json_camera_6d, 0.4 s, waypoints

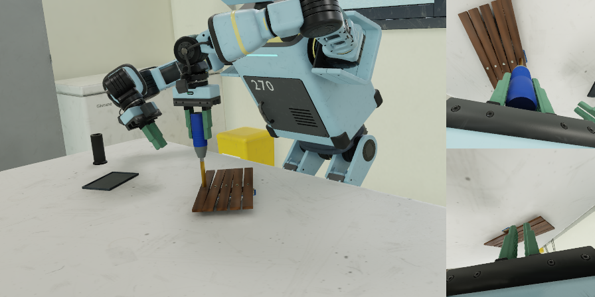R -178 -13 1529, 56 82 -10, 52 -25 82, 12. L -58 -37 1356, 8 97 24, -85 -6 52, 36. Base. Camera 453, -8 -97 -24
{"right": {"position": [-0.178, -0.013, 1.529], "rotation": [-0.650, 0.506, 0.567, 0.516, -0.255, 0.818], "gripper": 0.012}, "left": {"position": [-0.058, -0.037, 1.356], "rotation": [-0.520, 0.251, -0.817, -0.850, -0.059, 0.523], "gripper": 0.036}, "base": [0.000, 0.000, 0.000]}

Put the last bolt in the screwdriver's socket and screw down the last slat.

{"right": {"position": [-0.178, -0.013, 1.528], "rotation": [-0.650, 0.506, 0.567, 0.516, -0.255, 0.818], "gripper": 0.012}, "left": {"position": [-0.057, -0.033, 1.357], "rotation": [-0.520, 0.253, -0.816, -0.850, -0.063, 0.523], "gripper": 0.000}, "base": [0.000, 0.000, 0.000]}
